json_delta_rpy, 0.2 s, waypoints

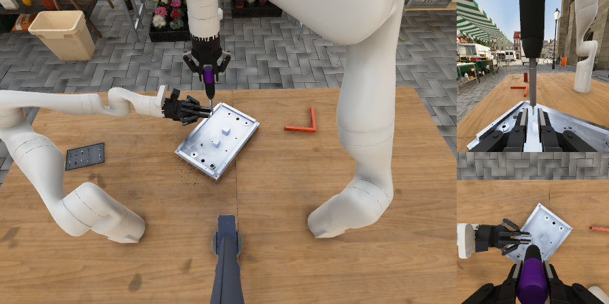R 445 45 327, 0 1 -100, 0 -100 -1, 31. L 448 77 149, -9 -99 -11, -100 9 0, 15. Camera -94 -2 808, 49 -1 -87, -2 -100 0

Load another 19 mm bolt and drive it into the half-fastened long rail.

{"right": {"position": {"x": 1.0, "y": 0.4, "z": 0.6}, "grip": 0.01}, "left": {"position": {"x": 0.7, "y": 31.5, "z": -1.9}, "rotation": {"roll": 1.8, "pitch": -1.8, "yaw": -0.3}}}
